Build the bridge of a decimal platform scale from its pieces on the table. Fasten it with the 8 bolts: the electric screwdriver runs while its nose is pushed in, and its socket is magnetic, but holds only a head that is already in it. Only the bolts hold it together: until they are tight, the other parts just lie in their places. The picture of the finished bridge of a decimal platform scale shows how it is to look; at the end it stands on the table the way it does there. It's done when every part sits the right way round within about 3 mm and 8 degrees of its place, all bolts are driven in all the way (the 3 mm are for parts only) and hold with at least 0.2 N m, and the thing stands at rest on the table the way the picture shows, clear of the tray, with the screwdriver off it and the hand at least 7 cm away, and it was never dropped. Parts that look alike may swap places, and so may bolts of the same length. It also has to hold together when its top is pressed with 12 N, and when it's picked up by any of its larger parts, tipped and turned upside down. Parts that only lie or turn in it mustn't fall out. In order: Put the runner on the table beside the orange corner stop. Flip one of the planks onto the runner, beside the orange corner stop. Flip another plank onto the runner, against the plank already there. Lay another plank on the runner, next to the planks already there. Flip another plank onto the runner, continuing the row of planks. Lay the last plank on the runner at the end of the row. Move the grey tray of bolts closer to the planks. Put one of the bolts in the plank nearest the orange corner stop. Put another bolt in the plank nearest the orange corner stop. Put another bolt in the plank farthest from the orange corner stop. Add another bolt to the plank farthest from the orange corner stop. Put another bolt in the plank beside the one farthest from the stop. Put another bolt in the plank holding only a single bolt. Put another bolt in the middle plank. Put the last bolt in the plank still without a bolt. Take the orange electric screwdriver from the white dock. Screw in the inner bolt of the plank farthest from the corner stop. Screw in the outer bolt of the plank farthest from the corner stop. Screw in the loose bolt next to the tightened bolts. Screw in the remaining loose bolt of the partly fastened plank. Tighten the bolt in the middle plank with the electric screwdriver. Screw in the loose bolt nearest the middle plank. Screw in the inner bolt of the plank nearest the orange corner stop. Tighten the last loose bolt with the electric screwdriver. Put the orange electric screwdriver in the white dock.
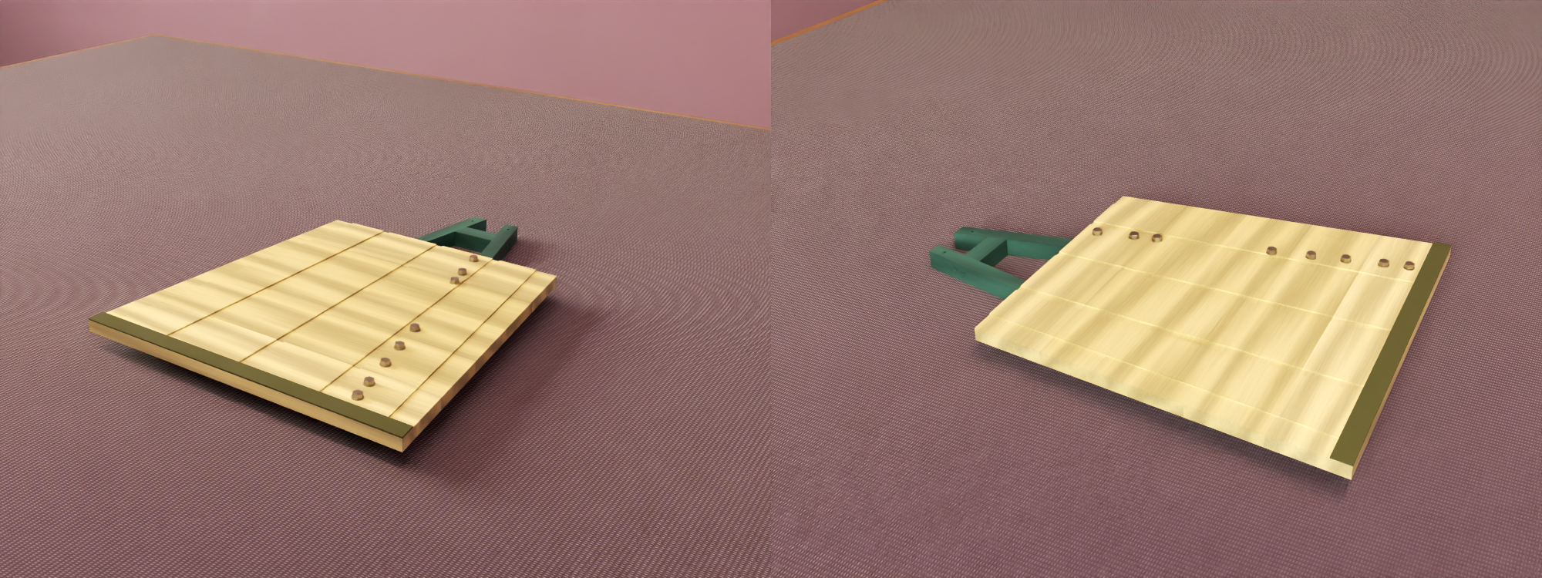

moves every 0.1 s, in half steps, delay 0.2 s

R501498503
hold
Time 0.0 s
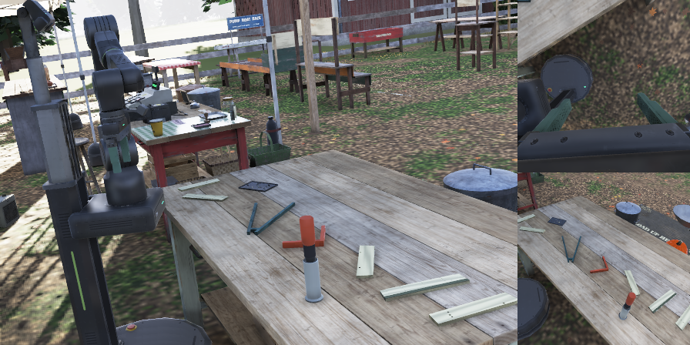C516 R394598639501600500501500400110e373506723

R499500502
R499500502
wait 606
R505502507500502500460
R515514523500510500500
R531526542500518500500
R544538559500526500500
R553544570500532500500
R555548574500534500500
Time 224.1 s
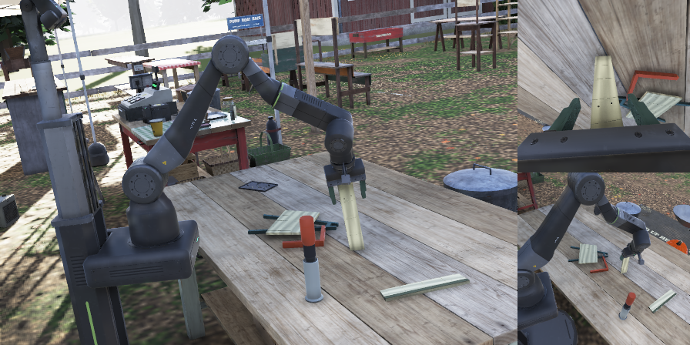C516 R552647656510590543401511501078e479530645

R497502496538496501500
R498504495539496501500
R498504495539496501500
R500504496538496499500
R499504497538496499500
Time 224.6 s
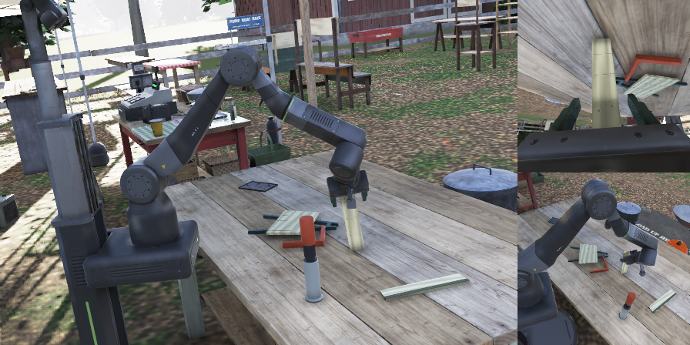C516 R552648655508569572401511501078e486538633

R499506497538496501500
R499506497538496501500
R499506497538496501500
R497506496538496501500
R497506496538496501500
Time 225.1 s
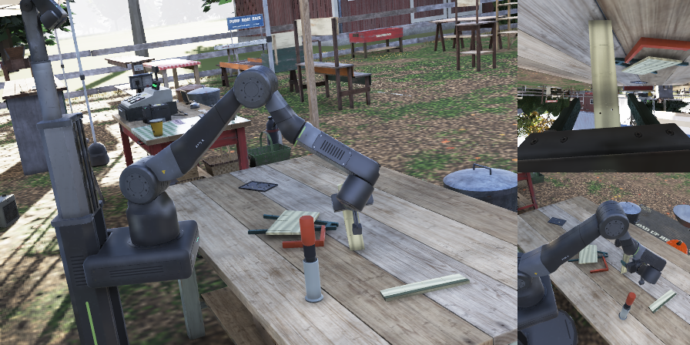C516 R553649654505540592401511501078e495552622

R499508497538496501500
R499508497533496501500
R499504497525498499500
R498500499516500499500
hold
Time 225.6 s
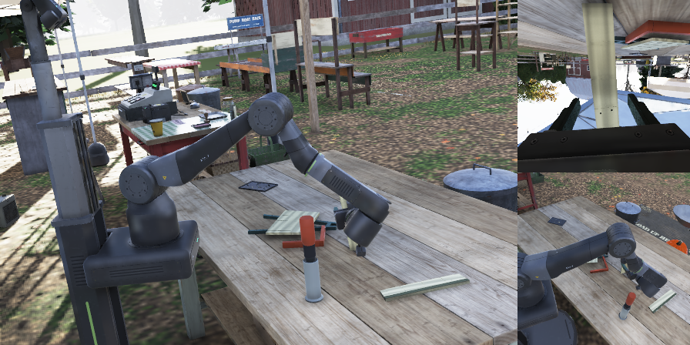C516 R553652653501507600401511501078e502570614

hold
hold
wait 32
R496500507500498500500
R494500517
R495500520497498501500
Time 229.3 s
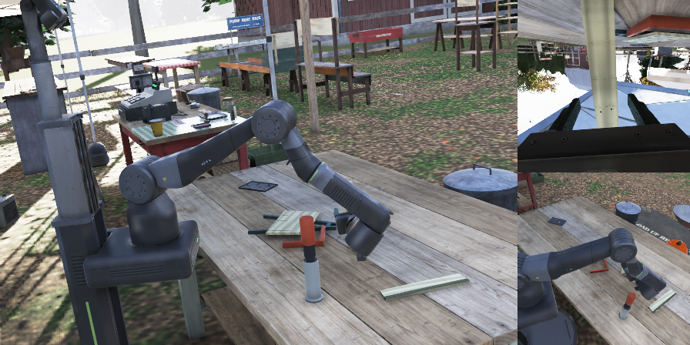C516 R553652652501500600401511501078e503573613

R496498518
R497498514
R498498513
R498498508
hold
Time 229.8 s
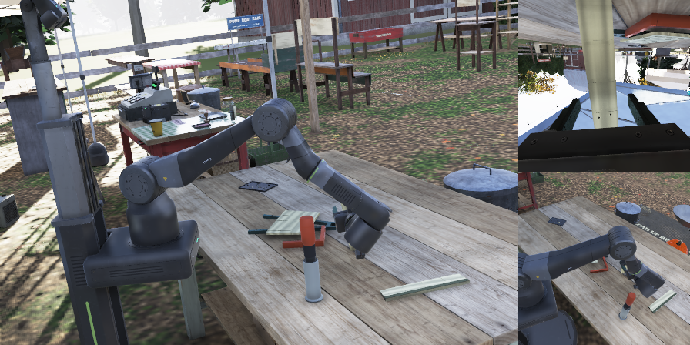C516 R552652656500501600401510500078e504572616

R497498501500500500497
hold
hold
hold
R499498502500500500497
hold
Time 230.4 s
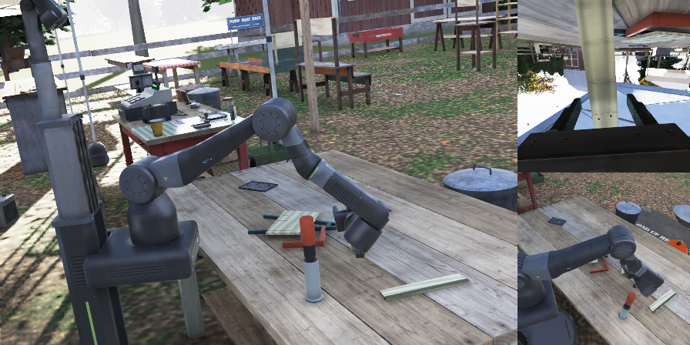C516 R552652657500501600401510500075e504572616

R497500501500500500497
hold
R497498501500500500497
hold
R499498502500500500497
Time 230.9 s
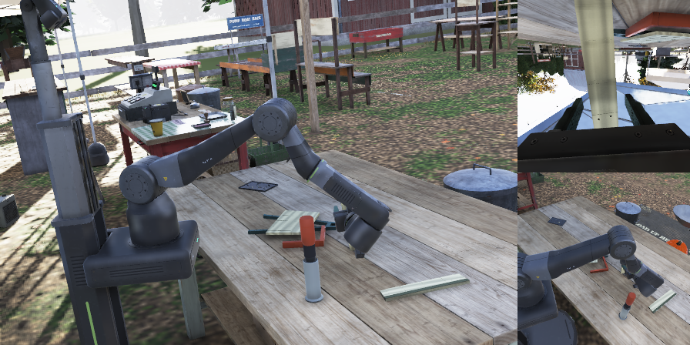C516 R552652657500501600401510500066e504572616

hold
R497498501501500498497
R497498501
R497500501500500500497
hold
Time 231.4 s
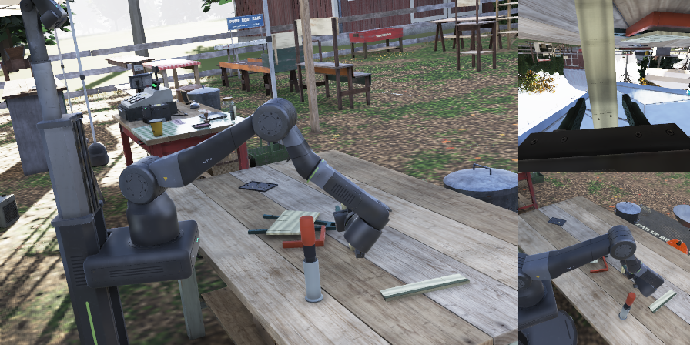C516 R552652657500501600401511500060e504572616

R499498502500500500497
hold
R497498501500500500497
hold
R497498501498500499497
